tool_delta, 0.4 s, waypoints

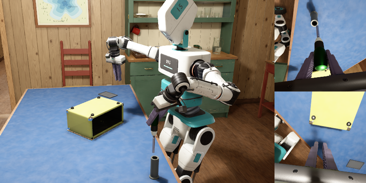R -121 533 1800, 10 98 15, -82 0 57, 15. L 77 533 1143, -36 83 42, -76 -1 -64, 38. Base. Camera 829, 0 33 95, 100 -1 0

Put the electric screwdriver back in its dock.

R500500500 L541487566500500500463 B500500500
